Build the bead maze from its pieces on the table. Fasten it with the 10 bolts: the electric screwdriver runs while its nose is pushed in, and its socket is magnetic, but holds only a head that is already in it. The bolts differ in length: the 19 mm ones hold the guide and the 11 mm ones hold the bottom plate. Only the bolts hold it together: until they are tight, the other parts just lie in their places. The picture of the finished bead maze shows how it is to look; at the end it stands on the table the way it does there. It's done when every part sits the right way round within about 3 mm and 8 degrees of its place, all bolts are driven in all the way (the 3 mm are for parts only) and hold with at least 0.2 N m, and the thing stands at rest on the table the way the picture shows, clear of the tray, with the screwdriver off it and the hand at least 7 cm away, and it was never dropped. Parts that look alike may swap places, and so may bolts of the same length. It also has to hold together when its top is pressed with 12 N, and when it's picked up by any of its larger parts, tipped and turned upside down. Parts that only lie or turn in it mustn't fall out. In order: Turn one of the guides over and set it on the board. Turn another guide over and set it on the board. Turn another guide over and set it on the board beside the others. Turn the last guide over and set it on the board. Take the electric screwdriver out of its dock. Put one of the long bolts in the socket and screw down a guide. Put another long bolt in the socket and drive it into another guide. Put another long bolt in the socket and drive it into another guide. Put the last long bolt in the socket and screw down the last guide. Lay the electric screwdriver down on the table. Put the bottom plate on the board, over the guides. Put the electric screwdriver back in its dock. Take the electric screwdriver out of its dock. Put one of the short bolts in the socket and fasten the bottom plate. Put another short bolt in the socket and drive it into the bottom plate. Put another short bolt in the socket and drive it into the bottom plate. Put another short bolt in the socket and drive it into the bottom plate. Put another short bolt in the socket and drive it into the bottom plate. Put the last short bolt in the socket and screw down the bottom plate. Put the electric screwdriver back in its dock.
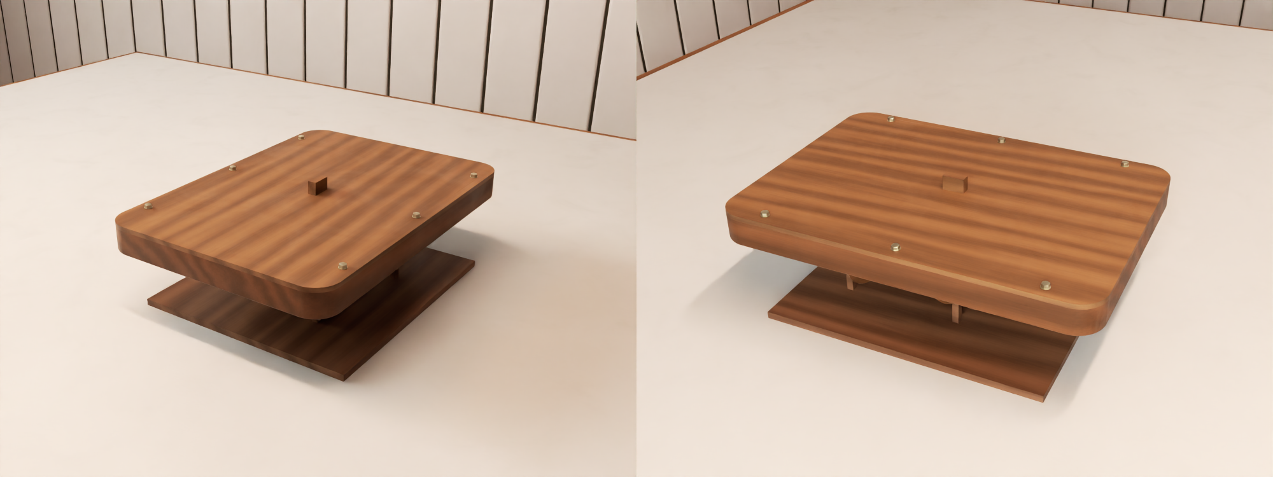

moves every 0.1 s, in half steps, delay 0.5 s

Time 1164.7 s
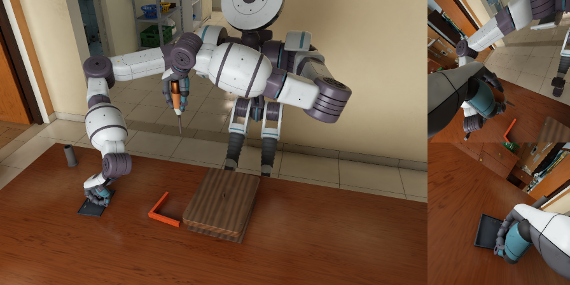C535 R385745499500600500410501544000t524549634i527568635m509555593e381643587 L468647523502600495563495423025t522466653i534421654m509421654e585624482

Rm500500496
R500498500t500502499i500498499m500500496
R500492500m500500496
R500482500m500500497
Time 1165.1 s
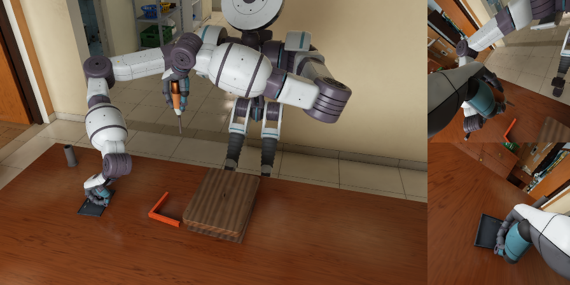C535 R385745499500600500410500544000t524550632i528567634m509555590e381643587 L468647523502600495563495423025t522466653i534421654m509421654e585624482

R500472500m500500497
R500472500
R500482500
hold
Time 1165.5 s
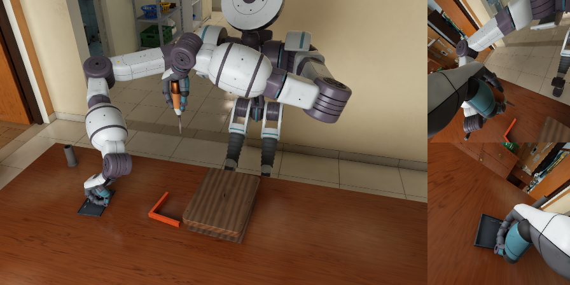C535 R385745499500600500410500544000t524551633i528567635m509555585e381643587 L468647523502600495563495423025t522466653i534421654m509421654e585624483

Ri500498500
hold
hold
hold
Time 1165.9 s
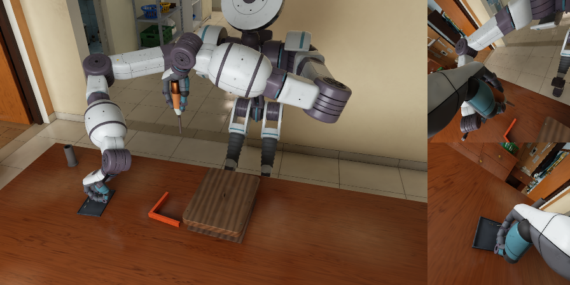C535 R385740499500600500410501543000t524551633i528567635m509555582e380642588 L468647523502600495563495423025t522466653i534421654m509421654e585624482

Rm500500501
hold
hold
Ri500499499
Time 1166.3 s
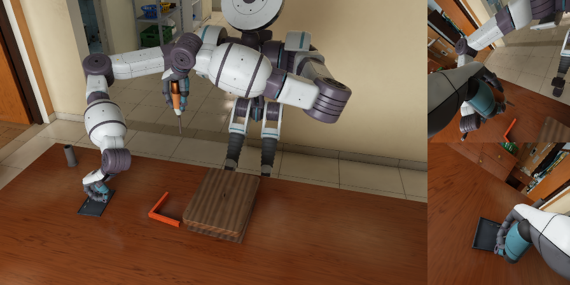C535 R385740499501600500410501544000t524550633i528566635m509555582e380642588 L468647523502600495563495423025t522466653i534421654m509421654e585624482

hold
hold
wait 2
Lt502475492
hold
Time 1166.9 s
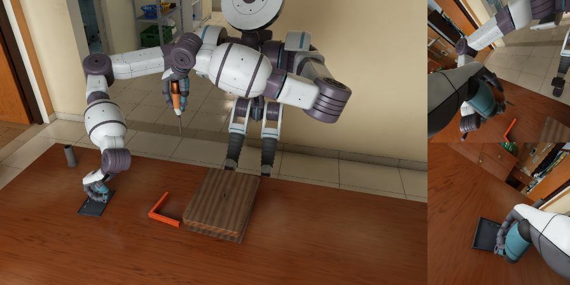C535 R385740499501600500410501544000t524550633i528566635m509555583e380642588 L468647523502600495563495423025t522466653i534421654m509421654e585624482

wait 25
Ri500499500
hold
hold
hold
hold
hold
hold
hold
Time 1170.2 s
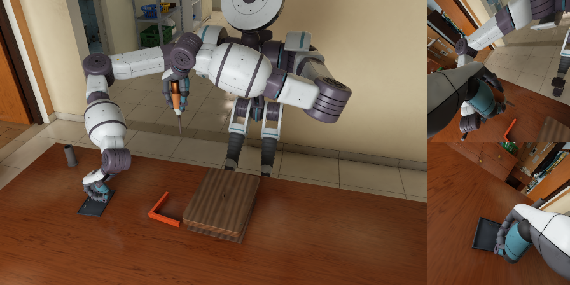C535 R385740499501600500410501544000t524551633i528567635m509555583e380642588 L468647523502600495563495423025t522466653i534421654m509421654e585624482

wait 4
R500494500
R500484500
R501470502
R504456503501502497500
R515448504505508491500
R528444507507516483500
R540448510510522475500
